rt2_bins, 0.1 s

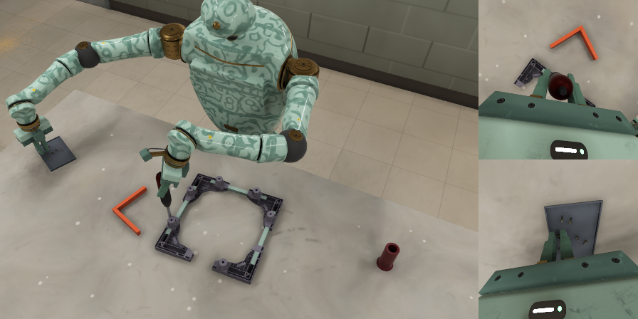R 579 -554 25, -1 0 -100, -96 29 1, 9. L 630 15 176, 25 -33 -91, -86 -50 -6, 32. Base. Camera 1201 548 1134, -60 -30 -74, -44 90 0

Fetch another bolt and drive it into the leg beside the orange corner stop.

0 128 128 126 128 128 128 233 124 123 127 136 121 128 205 128 128 128
